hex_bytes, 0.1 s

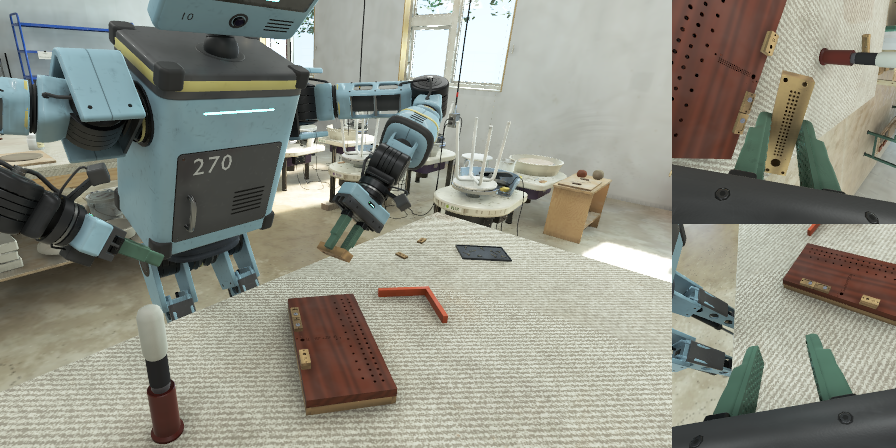R -299 304 605, 55 62 56, 75 -7 -66, 40. L 14 342 737, -50 70 -50, -68 -68 -27, 24. Base. Camera 1303, 1 37 93, 100 -4 0

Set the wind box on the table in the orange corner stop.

6DA82E77D8167197E2A3E8137DF8918C67D46A0FF0800800800
